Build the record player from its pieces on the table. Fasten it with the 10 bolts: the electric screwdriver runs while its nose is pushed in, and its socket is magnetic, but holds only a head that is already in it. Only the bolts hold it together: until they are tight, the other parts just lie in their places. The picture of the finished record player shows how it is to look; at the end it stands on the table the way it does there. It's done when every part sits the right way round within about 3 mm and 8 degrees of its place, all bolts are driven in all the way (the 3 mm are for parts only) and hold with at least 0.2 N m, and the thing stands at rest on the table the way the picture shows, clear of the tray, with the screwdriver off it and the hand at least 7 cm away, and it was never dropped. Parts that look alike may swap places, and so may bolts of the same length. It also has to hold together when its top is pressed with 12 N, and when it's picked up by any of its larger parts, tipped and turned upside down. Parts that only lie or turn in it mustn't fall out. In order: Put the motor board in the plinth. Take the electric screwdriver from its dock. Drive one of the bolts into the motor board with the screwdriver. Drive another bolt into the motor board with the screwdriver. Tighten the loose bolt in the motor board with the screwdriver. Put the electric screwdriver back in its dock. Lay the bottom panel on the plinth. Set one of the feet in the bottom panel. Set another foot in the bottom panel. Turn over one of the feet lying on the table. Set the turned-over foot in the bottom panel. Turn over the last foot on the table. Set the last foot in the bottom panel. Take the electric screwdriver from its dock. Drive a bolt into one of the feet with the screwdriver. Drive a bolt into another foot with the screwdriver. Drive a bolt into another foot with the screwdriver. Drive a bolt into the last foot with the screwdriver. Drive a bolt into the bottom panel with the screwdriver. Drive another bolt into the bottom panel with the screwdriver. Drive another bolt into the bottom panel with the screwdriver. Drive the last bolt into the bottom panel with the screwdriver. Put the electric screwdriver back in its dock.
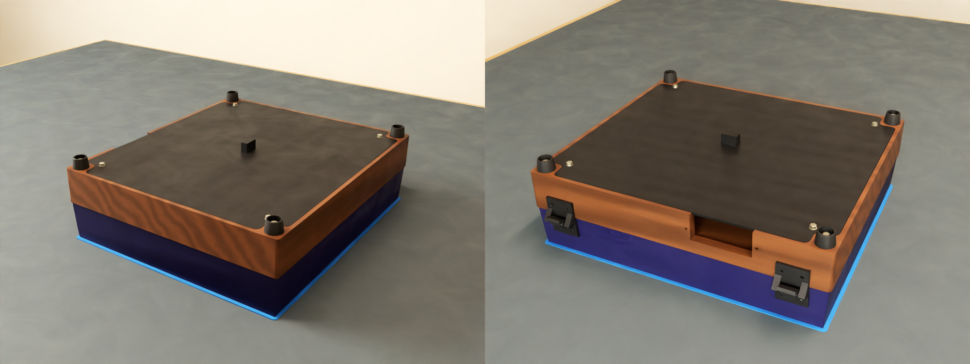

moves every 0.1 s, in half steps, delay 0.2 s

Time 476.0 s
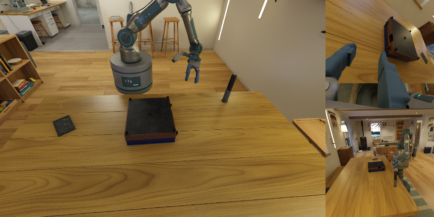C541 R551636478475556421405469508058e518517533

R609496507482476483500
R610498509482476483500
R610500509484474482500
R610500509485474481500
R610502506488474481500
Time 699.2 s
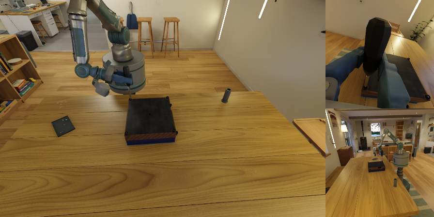C541 R460615441596528507506502400031e407511475

R503498500
R504498502
hold
R504498505
R501498504
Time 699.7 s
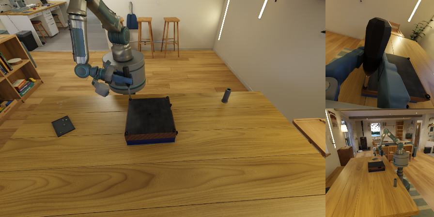C541 R460616441596529507506503400031e407511475

R501498504
R498498504
R498498504
R497498502
hold
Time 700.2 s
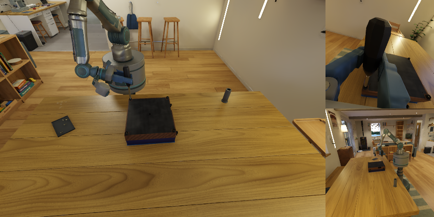C541 R460616441596529507506503400031e407511475

R500498500
R502498499
R503498500
hold
hold
